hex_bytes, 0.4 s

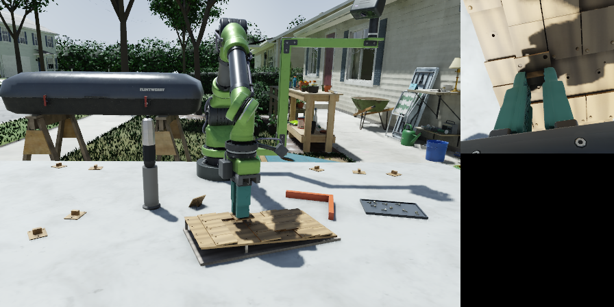R 25 298 699, 0 100 0, 34 0 -94, 17. Camera 359, 0 24 97, 100 -1 0

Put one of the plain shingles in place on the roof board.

7FA7ED832800800800D8B
